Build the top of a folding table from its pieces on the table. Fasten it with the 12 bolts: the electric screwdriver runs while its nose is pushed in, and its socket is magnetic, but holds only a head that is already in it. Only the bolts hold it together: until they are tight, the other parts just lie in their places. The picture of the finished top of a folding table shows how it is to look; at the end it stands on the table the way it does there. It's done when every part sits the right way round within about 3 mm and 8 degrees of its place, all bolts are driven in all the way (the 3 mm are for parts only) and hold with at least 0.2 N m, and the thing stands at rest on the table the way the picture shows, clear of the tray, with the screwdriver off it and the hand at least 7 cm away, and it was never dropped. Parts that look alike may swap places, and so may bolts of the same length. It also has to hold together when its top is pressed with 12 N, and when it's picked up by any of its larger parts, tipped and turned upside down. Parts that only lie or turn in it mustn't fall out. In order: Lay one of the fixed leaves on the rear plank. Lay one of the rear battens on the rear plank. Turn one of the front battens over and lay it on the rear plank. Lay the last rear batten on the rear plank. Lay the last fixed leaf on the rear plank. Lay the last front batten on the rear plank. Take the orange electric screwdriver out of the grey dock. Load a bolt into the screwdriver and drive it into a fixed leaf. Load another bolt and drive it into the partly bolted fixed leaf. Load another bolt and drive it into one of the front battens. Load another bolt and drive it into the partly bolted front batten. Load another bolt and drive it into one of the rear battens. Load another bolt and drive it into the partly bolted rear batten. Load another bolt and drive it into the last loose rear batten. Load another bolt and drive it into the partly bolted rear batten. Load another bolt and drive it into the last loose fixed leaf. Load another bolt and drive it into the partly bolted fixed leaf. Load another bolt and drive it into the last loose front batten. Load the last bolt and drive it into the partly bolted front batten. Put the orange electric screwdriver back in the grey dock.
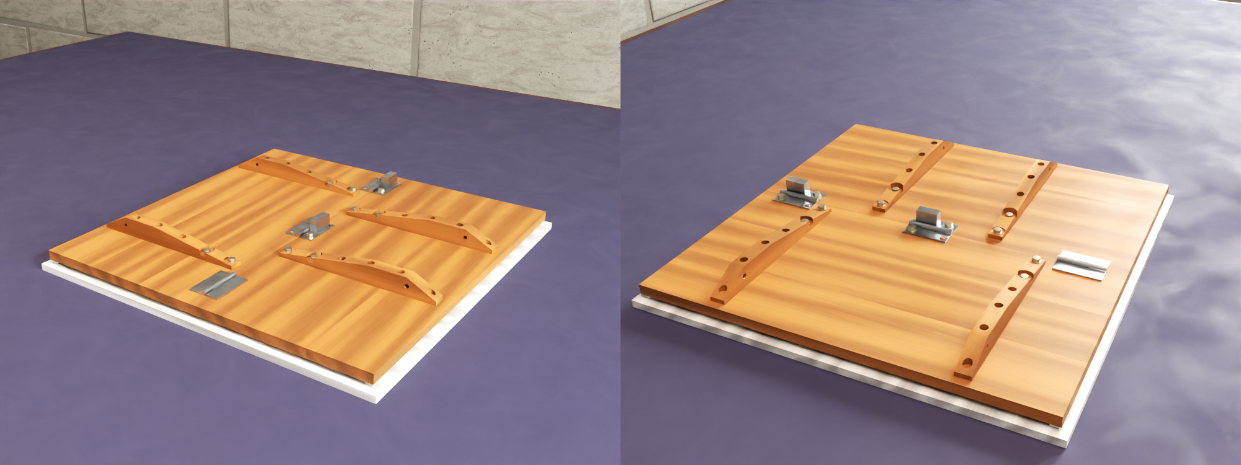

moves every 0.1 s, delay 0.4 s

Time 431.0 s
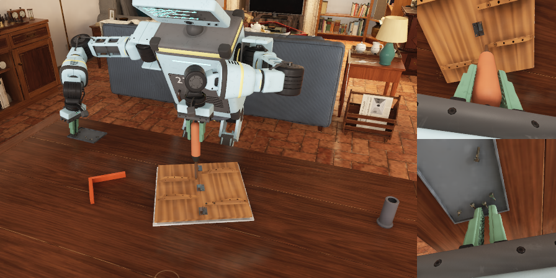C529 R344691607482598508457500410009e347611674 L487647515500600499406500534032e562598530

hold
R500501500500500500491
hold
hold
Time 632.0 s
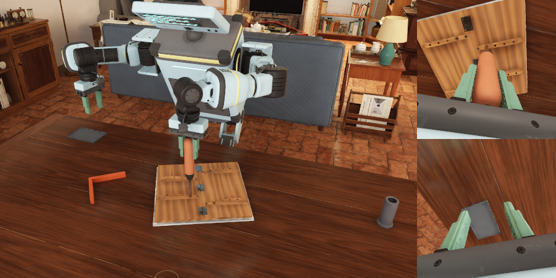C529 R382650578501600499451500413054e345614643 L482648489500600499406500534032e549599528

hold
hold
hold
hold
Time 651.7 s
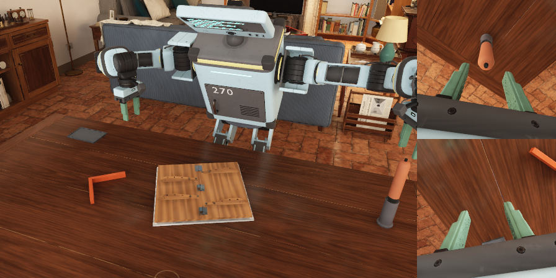C529 R422650563501600499450500413054e386615628 L638626464499600500489500599054e644598536

hold
hold
hold
hold
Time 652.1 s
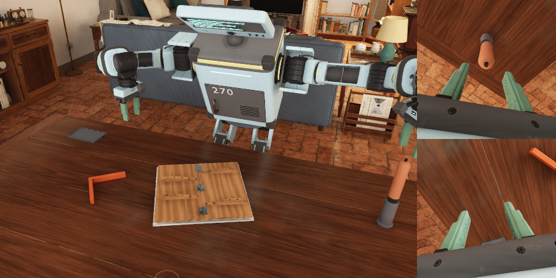C529 R422650563501600499450500413054e386615628 L638626464499600500489500599054e644598536

hold
hold
hold
hold
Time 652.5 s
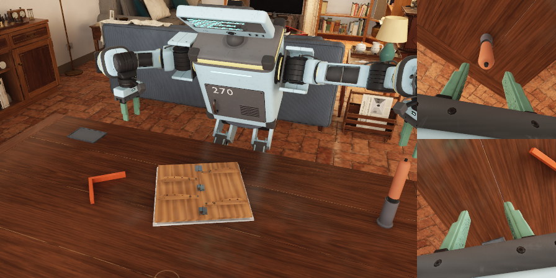C529 R422650563501600499450500413054e386615628 L638626464499600500489500599054e644598536

done
